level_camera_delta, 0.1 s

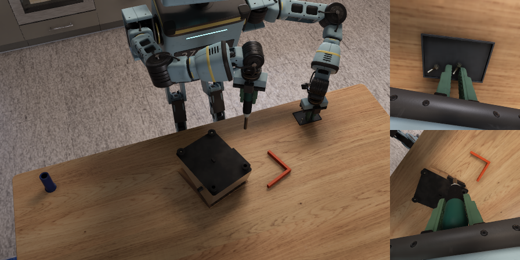R 165 1131 1028, 1 100 0, 98 -1 -22, 33. L 499 1525 1265, 0 100 0, 98 0 19, 14. Base. Camera 2300, -2 79 62, 100 2 0

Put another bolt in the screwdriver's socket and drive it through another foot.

R500499500500500500467 L500500500
